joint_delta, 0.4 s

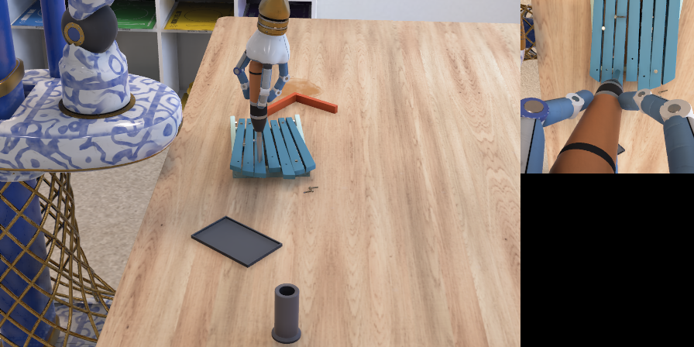R joints 21 17 19 118 -5 55 24, 404 -19 187, -16 4 -99, 91 -39 -16, 29, tips 0 -25 145, 18 11 144, -17 13 144. Torso joints 523. Base. Camera 531 -1639 903, -7 87 -48, 100 8 0

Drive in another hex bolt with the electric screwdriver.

R501498500500502505498485t499523488i482490491m522483485 B500500500
